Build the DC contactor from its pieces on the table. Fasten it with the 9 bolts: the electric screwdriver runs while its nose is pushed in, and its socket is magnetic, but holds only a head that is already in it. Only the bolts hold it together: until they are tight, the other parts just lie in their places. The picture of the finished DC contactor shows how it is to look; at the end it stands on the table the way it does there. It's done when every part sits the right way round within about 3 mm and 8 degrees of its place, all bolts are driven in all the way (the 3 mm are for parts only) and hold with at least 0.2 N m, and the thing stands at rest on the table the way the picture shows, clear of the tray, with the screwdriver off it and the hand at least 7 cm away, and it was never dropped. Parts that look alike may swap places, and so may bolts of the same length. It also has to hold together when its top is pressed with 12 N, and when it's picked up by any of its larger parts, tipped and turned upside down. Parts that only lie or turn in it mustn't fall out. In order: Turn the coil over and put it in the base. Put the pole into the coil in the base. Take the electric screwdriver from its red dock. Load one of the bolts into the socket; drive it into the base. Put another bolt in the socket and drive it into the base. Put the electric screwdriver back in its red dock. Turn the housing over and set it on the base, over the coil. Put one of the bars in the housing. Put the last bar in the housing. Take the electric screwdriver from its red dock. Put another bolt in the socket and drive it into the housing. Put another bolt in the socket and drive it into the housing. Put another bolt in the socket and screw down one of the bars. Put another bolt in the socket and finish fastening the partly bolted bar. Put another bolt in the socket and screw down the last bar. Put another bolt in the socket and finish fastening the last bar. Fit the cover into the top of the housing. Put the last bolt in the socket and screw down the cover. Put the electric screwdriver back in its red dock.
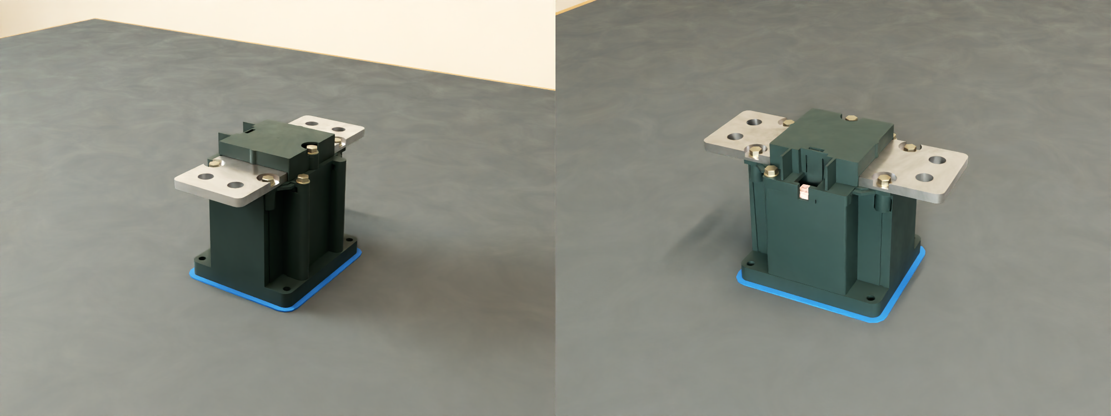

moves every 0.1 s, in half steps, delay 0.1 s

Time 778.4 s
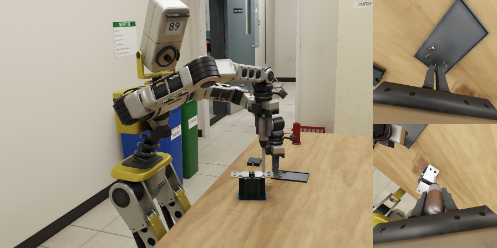C514 R566600598500600500558500418035e511534552 L588659650500600500504500400007e559583712

hold
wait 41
L500504500500498500500
R497502500 L499510499
L500512500500498500500
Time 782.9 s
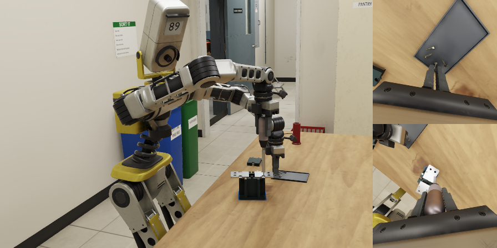C514 R566600598500600500558500418035e511534552 L588660649500600500505500400007e559583712

R497502500 L503508503
L506504503
R500502500 L507502502
R500502500 L507500502
